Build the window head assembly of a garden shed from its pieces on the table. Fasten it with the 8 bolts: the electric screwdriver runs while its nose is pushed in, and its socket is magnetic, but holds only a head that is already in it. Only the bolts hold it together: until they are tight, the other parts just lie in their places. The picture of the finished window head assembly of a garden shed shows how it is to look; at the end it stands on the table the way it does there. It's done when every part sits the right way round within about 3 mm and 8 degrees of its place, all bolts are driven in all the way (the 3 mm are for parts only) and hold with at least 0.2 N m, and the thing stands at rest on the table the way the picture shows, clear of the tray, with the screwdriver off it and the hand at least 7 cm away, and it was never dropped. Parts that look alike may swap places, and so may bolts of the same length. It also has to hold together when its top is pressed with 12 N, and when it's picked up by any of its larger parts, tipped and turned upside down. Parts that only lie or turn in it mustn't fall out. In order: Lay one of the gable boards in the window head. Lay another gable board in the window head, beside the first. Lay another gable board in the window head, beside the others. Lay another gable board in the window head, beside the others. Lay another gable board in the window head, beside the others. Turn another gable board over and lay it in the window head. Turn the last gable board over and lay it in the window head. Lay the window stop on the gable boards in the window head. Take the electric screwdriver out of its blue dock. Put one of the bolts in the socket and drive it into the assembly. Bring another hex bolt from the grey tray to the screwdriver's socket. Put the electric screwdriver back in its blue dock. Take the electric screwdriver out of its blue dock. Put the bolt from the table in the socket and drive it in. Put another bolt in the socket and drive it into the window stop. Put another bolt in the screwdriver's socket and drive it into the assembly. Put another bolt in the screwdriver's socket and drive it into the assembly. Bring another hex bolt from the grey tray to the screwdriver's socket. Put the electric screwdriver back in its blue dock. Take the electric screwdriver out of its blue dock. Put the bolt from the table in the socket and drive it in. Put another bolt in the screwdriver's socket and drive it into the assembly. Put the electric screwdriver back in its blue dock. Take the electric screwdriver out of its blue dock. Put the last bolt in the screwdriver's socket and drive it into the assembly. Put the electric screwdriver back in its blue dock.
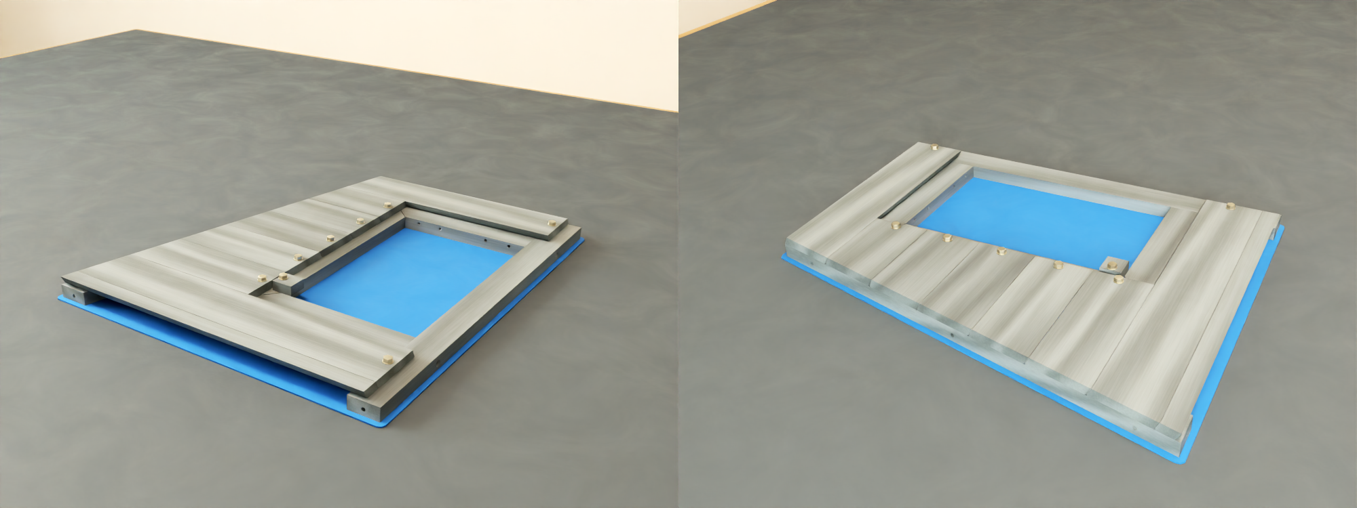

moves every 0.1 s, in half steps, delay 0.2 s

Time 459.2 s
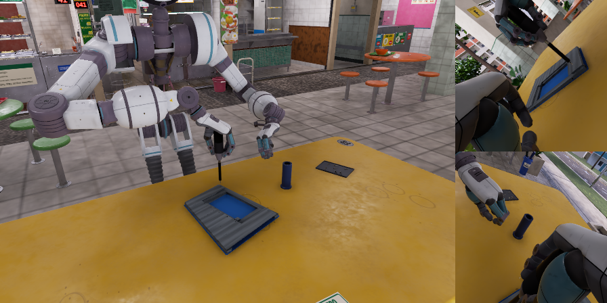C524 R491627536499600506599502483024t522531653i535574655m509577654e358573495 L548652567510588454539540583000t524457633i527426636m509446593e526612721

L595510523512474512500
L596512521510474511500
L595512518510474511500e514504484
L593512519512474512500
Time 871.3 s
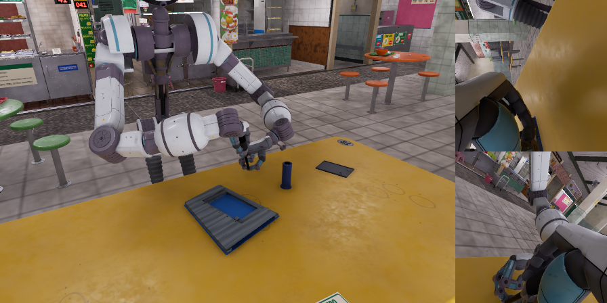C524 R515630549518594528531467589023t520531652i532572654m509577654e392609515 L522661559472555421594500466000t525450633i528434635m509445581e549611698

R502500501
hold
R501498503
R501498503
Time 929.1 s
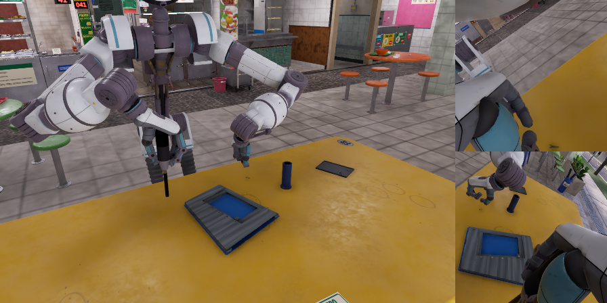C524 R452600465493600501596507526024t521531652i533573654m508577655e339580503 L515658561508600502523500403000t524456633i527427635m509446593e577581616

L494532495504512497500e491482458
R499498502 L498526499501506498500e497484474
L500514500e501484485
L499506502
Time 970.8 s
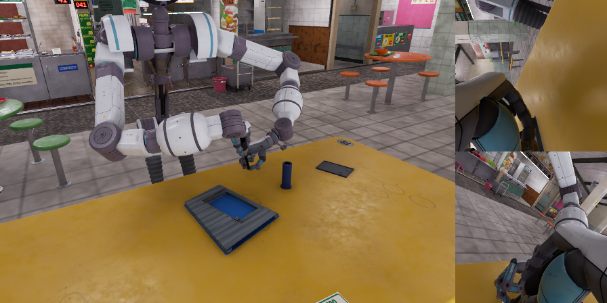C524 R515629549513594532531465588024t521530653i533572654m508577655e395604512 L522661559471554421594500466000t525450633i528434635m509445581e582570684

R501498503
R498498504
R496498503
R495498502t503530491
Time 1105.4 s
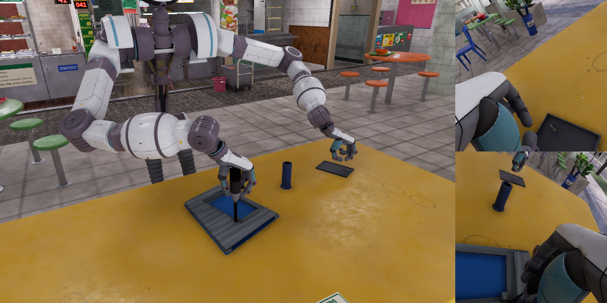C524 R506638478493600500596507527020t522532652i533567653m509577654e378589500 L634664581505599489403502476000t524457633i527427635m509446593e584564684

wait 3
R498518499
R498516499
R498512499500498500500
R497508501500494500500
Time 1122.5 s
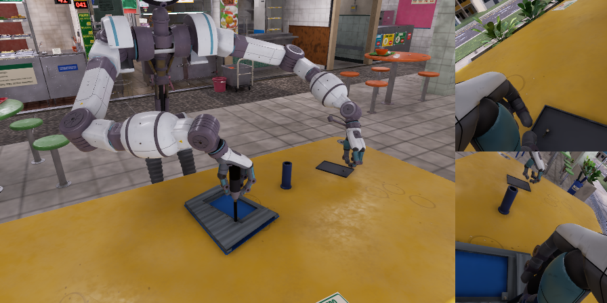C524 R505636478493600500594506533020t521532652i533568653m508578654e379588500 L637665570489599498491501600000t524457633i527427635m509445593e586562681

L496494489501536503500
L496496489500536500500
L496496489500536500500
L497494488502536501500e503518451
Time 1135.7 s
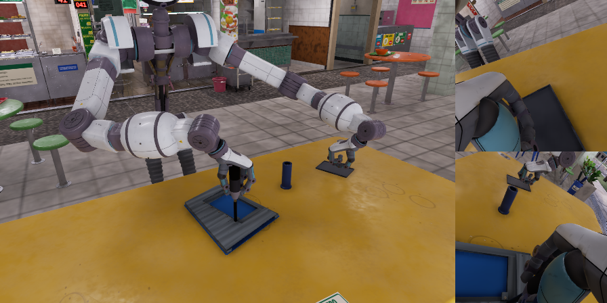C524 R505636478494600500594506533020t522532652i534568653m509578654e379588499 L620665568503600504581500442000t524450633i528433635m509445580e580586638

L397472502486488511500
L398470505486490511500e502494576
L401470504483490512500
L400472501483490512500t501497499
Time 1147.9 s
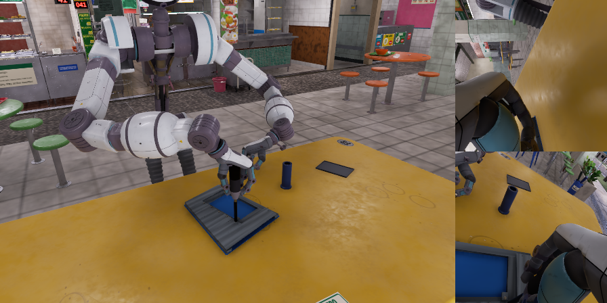C524 R505636478493600500594506533020t521532652i533567653m508578654e379588499 L522661558472555421594500466000t524449633i528434635m509445581e559602697

R498468499
R503452504501500503500t501529490
R517434515508504506500e527466484
R536424528515506511500
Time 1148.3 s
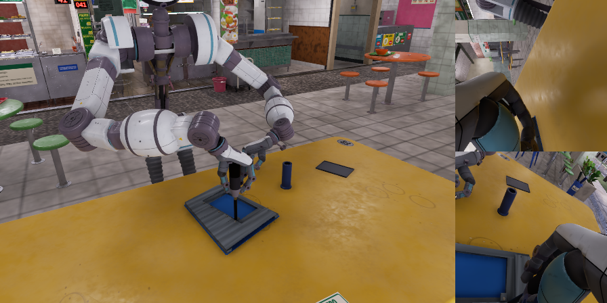C524 R505631477493600500594506533020t521532652i533567653m508578654e379586498 L522661558472555421594500466000t524449633i528434635m509445581e559602697

R548426543516506512500
R557436553515508511500
R557442558513508510500
R558442560509506509500
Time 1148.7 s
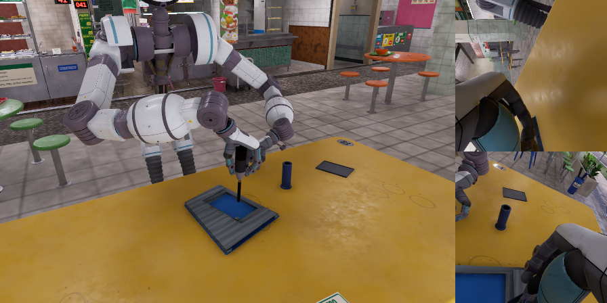C524 R514615487485598512595511529020t521532652i533567653m508578654e391579496 L522661558472555421594500466000t524449633i528434635m509445581e559602697

R557446562507506508500e560472500
R559448563505506504500
R559454568503506504500
R561460573501506503500
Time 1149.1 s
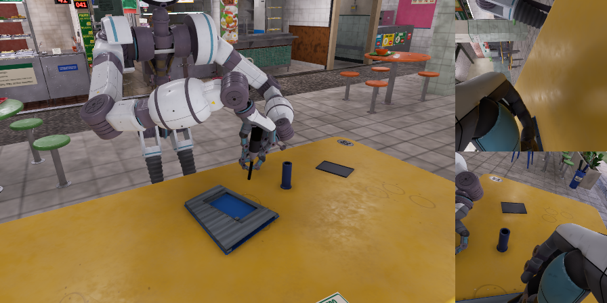C524 R525605498480596518596515526020t521532652i533567653m508578654e405573496 L522661558472555421594500466000t524449633i528434635m509445581e559602697

R562470576498506499500
R561480577495506497500e549488514
R560494579491508496500
R559504576488508492500
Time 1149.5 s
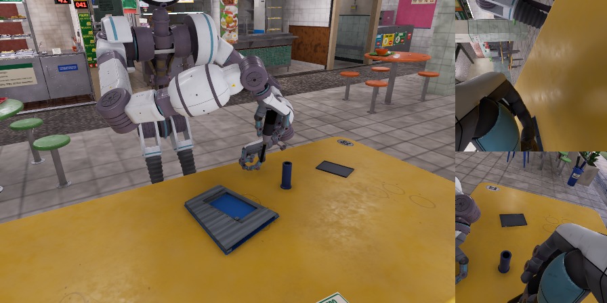C524 R540597517480596519597516521020t521532652i533567653m508578654e417571499 L522661558472555421594500466000t524449633i528434635m509445581e559602697

R557522576486506491500
R554530568485506489500
R546526562484506488500
R536518550485506489500e523506513
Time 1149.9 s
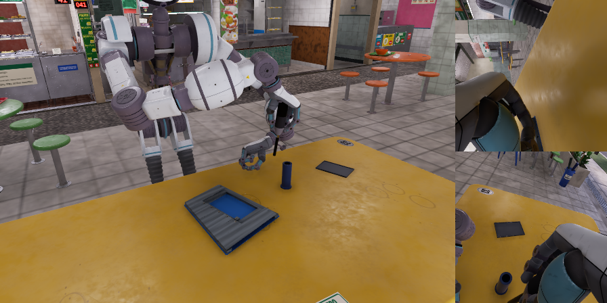C524 R552600531485598511598513515020t521532652i533567653m508578654e427572504 L522661558472555421594500466000t524449633i528434635m509445581e559602697

R528506540489504490500i498495498m500478489
R518500526492504494500
R512496517m499479490
R506496507496500498500t500528491i499495498
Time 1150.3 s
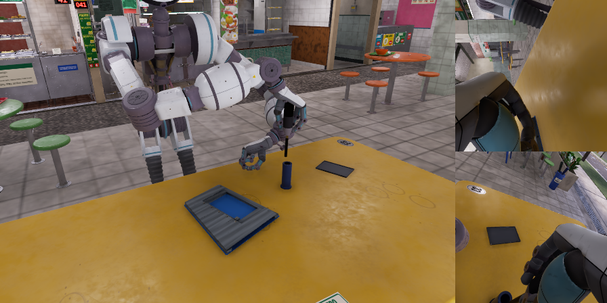C524 R559604540492600503599508510018t521533652i532565652m509578654e431573506 L522661558472555421594500466000t524449633i528434635m509445581e559602697

R501496503
hold
hold
hold
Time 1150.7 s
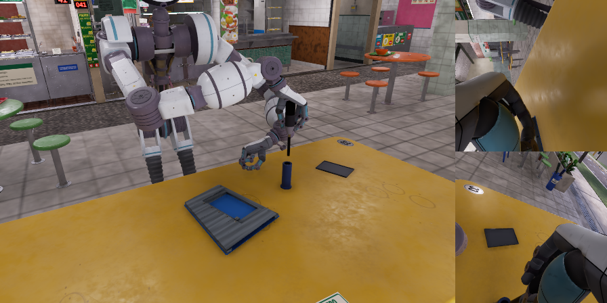C524 R561604542493600501599507509018t521533652i532565652m508578655e432573507 L522661558472555421594500466000t524449633i528434635m509445581e559602697

Ri499496498
Rm499478489
hold
hold
R500498500
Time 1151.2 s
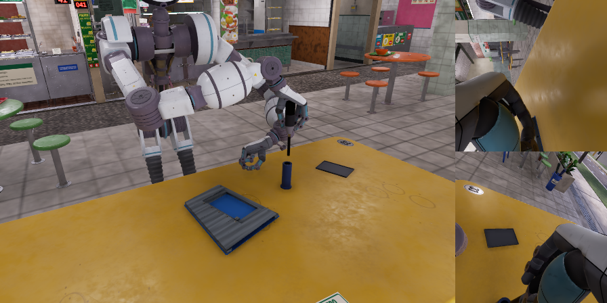C524 R561604542493600501599507509018t521534652i532565652m508578654e432573507 L522661558472555421594500466000t524449633i528434635m509445581e559602697

R500500500t499527491m500478489
R501506503502500501500
R501514503i500496499
R500520504501500503500
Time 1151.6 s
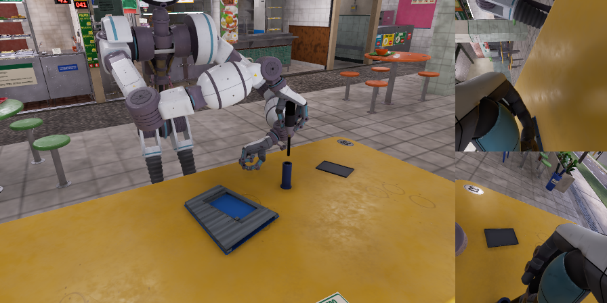C524 R561605542493600501599507509018t521534652i532565652m509578654e432574507 L522661558472555421594500466000t524449633i528434635m509445581e559602697

R497520505500500504500
R499516506
R500510504
R499502502
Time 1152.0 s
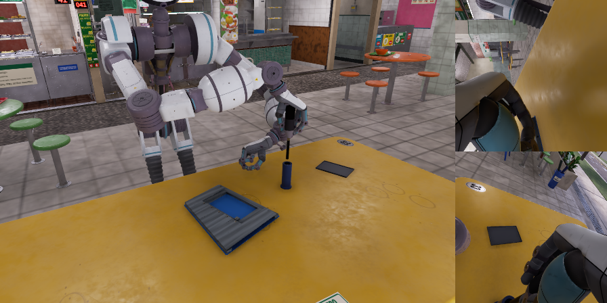C524 R561609543490600502599509510018t521533652i532565652m509578654e433575508 L522661558472555421594500466000t524449633i528434635m509445581e559602697

R498498499500500500500
hold
R500498500
hold
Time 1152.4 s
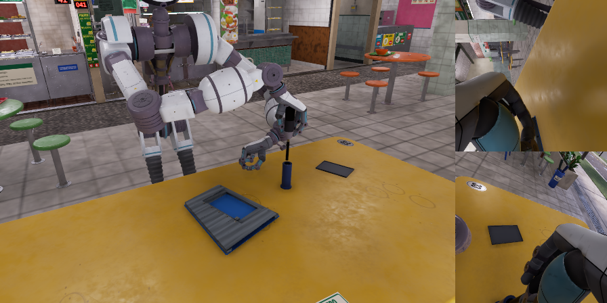C524 R561610543490600502599509510018t521533652i532565652m509578654e433576508 L522661558472555421594500466000t524449633i528434635m509445581e559602697

R502500501
R503504499
R501508498
R500508500
R500508500
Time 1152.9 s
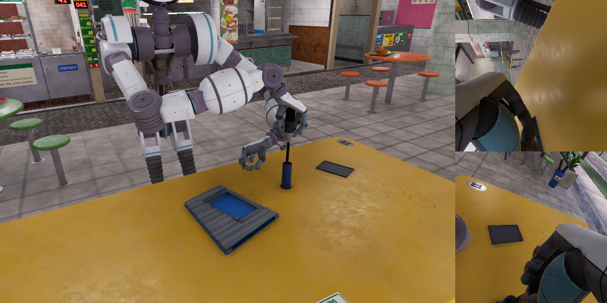C524 R561611543490600502599509510018t521533652i532565652m509578654e433577508 L522661558472555421594500466000t524449633i528434635m509445581e559602697

R500506500
R500506500
R500508500i499497499
R500508500
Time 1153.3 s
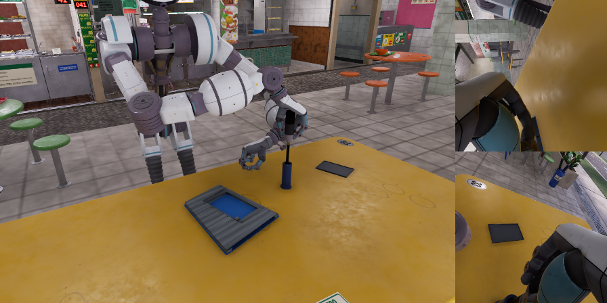C524 R561613543490600502599509510018t521533652i532565652m509578654e432578509 L522661558472555421594500466000t524449633i528434635m509445581e559602697

R500506500
hold
hold
hold
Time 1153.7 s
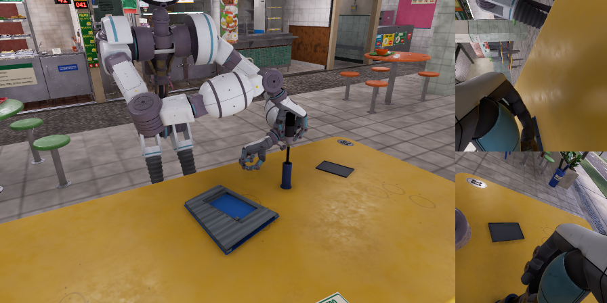C524 R561615543490600502599509510018t521533652i532565652m509578654e432579509 L522661558472555421594500466000t524449633i528434635m509445581e559602697

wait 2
R500500500
R500508500
R500520500
R500534500
R500544500e495516506
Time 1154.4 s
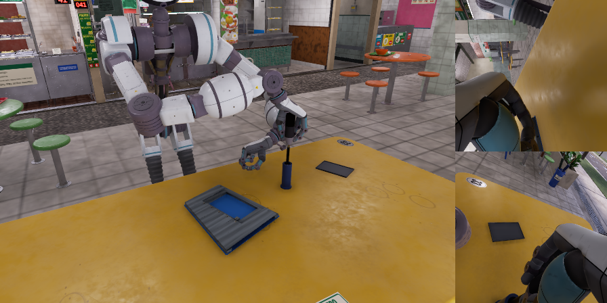C524 R561617543490600502599509510018t521533652i532565652m509578654e432580510 L522661558472555421594500466000t524449633i528434635m509445581e559602697

R502550501
R500550500
R500548500
R500536500
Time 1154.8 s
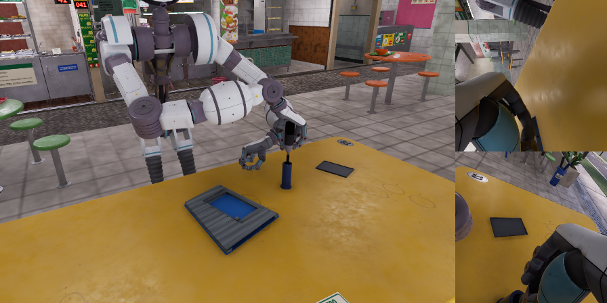C524 R561629543490599502599510510018t521534652i532565652m509578654e431585512 L522661558472555421594500466000t524449633i528434635m509445581e559602697

R500526500
R498514499i500498499
Rm498477488
hold
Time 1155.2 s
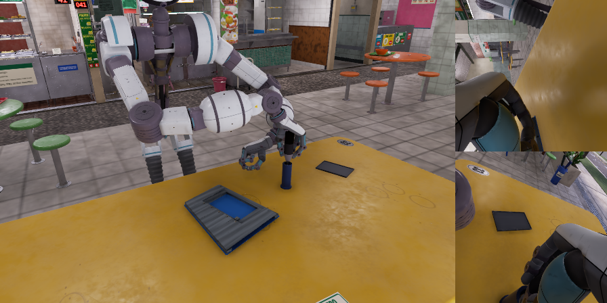C524 R561635543490600502599509510018t521534652i532565652m509578654e430588513 L522661558472555421594500466000t524449633i528434635m509445581e559602697

hold
hold
hold
R500500500
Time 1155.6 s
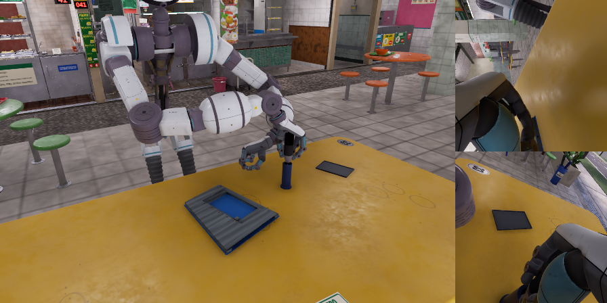C524 R561635543490600502599509510018t521534652i533565652m507578654e430588513 L522661558472555421594500466000t524449633i528434635m509445581e559602697

R499506502t498527491
R499508502
R500508500
R500508500
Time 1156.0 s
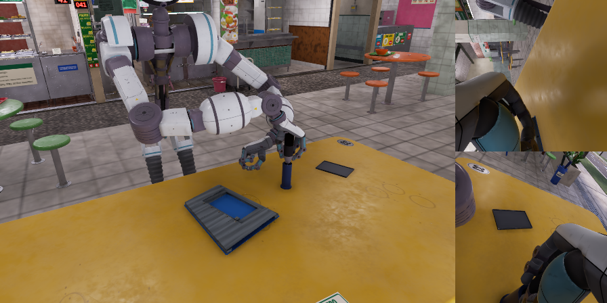C524 R561637543490600502599509510017t521534652i533565652m507578654e430589513 L522661558472555421594500466000t524449633i528434635m509445581e559602697

R500508500
R500508500
R500508500
R500496500
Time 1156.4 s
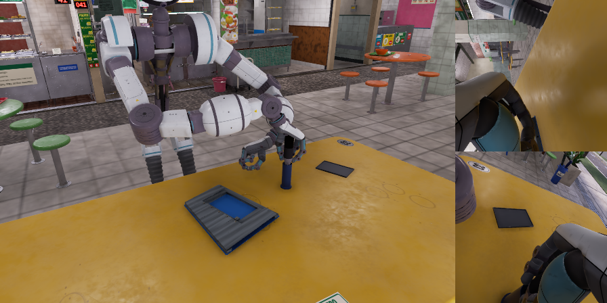C524 R561639543490600502599509510017t521534652i533565652m507578654e430590514 L522661558472555421594500466000t524449633i528434635m509445581e559602697

hold
hold
hold
hold
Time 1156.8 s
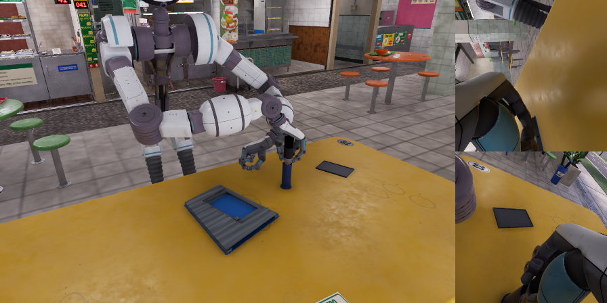C524 R561639543490600502599509509017t521534652i533565652m507578654e430590514 L522661558472555421594500466000t524449633i528434635m509445581e559602697

Rm500476487
R500500500t497523494m500479490
Rt499511497i500499500m501490496
R500498500t500500499i500501500m501500500
Rt500500499m500501500
Rt500499500i500501500
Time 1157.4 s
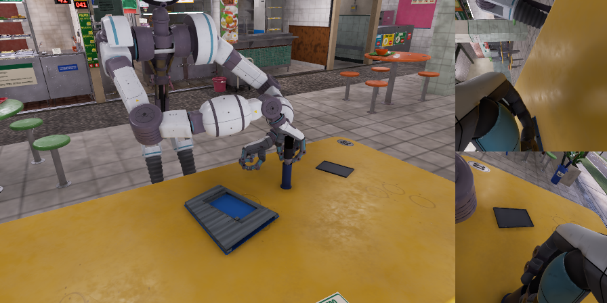C524 R561639543490600502599509509018t521533652i533565652m508579655e430590514 L522661558472555421594500466000t524449633i528434635m509445581e559602697

Ri500501500m499500499
Rt500499500i500502500m500501499
Rt500496500i500508501m500505499
Rt500492501i501517502m501509500
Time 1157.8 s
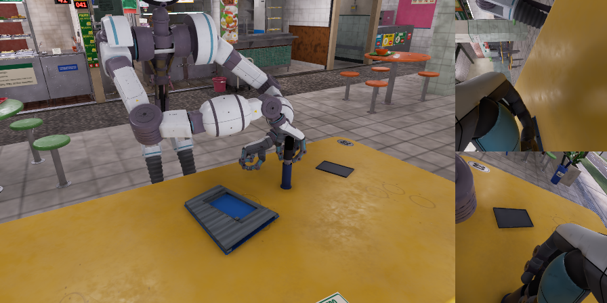C524 R561638543490600502599509509023t522530652i533567652m507581655e430590514 L522661558472555421594500466000t524449633i528434635m509445581e559602697

Rt500489501i501521502m501512500
Ri501519501
Rt500497500m501505500
Rt500501500
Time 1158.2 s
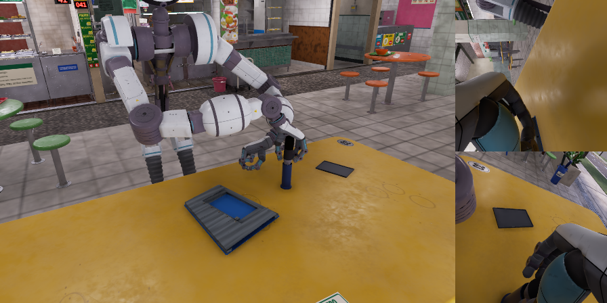C524 R561638543490600502599509509046t521522653i534585654m508591654e430589514 L522661558472555421594500466000t524449633i528434635m509445581e559602697

Rt500502500i500502500
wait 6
Rt500498500i500502500m500502500
R500496500i500503500m500503500
R500490500m500502500
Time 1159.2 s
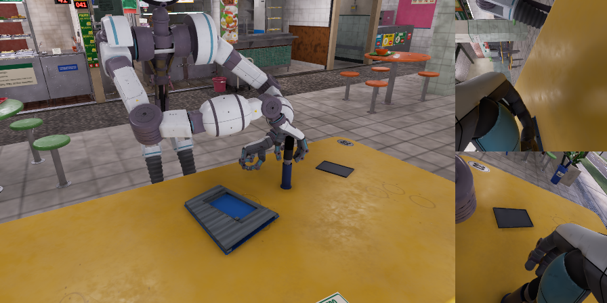C524 R561638543490600502599509509053t522521653i534594654m509594654e430590514 L522661558472555421594500466000t524449633i528434635m509445581e559602697

R501476498t500496500i500505500m500504500
R501464498t500498500i500502500m500501500
R500450500t500496500i500504500m500504500
R500438500t500495500i500505500m500505500
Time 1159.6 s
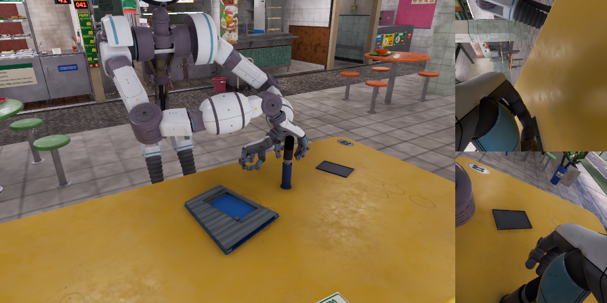C524 R561634543491600502599509509060t521518653i534599654m509598654e430588513 L522661558472555421594500466000t524449633i528434635m509445581e559602697

R500426500
R502424501e511460485
R500426500
R499432502
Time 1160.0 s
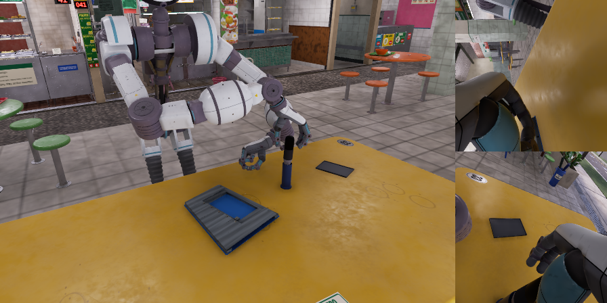C524 R561619543491600502599509509070t521513653i534603654m509603654e432581510 L522661558472555421594500466000t524449633i528434635m509445581e559602697

R499450502
R501470503
R500486500
hold
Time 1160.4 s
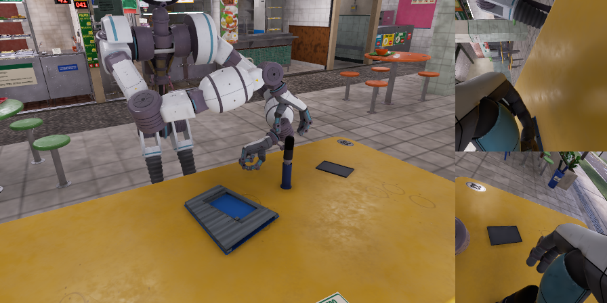C524 R561608543491600502599509509070t521513653i534603654m509603654e433576509 L522661558472555421594500466000t524449633i528434635m509445581e559602697

R501500498
hold
hold
hold
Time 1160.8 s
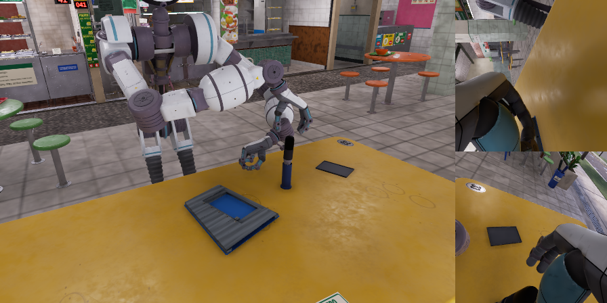C524 R561607543490600502599509510070t521513653i534603654m509603654e434575508 L522661558472555421594500466000t524449633i528434635m509445581e559602697

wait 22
R500506500
R501514498
R501530494503500499500
R502544487t500501500i500499500m500499500
R502554487502500496500t500500501m501500500
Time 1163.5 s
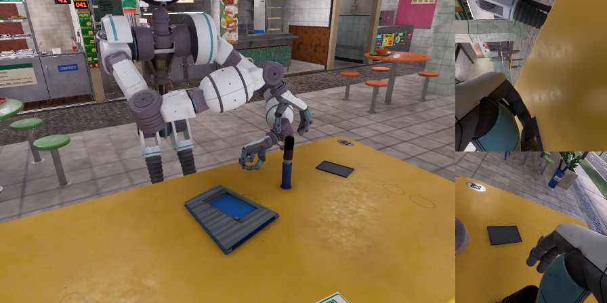C524 R561610542491600503599509510070t521513653i534603654m509603654e433577509 L522661558472555421594500466000t524449633i528434635m509445581e559602697

R501558489t500501500m500499500e485526504
R499558493
R500554496t500500499i500499500
R501550498t500501500i500498500m500499500
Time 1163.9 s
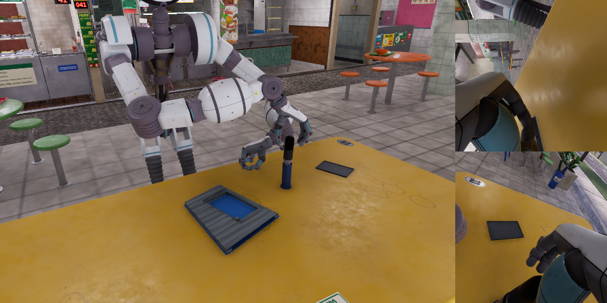C524 R562623540492600504599508510068t521514653i534603654m509602654e430583510 L522661558472555421594500466000t524449633i528434635m509445581e559602697

R501548498i500499500
R500540500
R499526502
R498512499
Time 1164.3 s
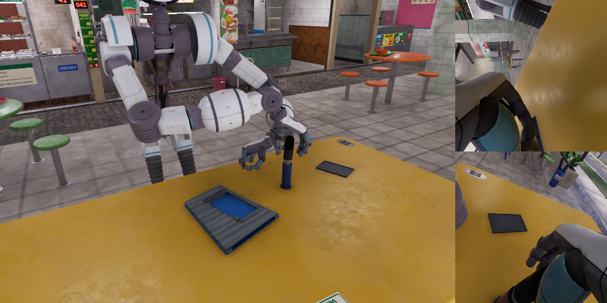C524 R562633540492600504599508510067t521515653i534601654m509602654e429588513 L522661558472555421594500466000t524449633i528434635m509445581e559602697

R498506499
hold
hold
hold
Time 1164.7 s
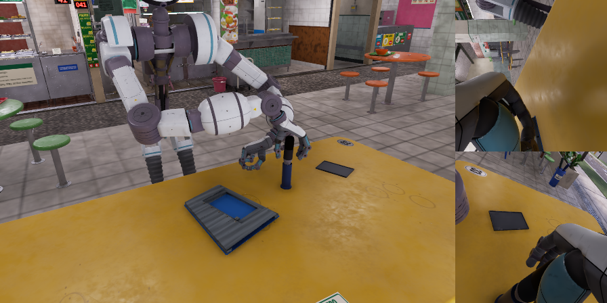C524 R562634540492600503599507510066t521515653i534601654m509602654e429589513 L522661558472555421594500466000t524449633i528434635m509445581e559602697

Rt500501500i500498500m500499500
R500506500t500502500i500499500
R500514500t500508499i499496500m500496499
R500518500t501517499i499492500m500492499
R500514500t501520497i499489499m500490498
R500510500t502523496i499487499m500487498
R500508500t499494501i501501501m500500501
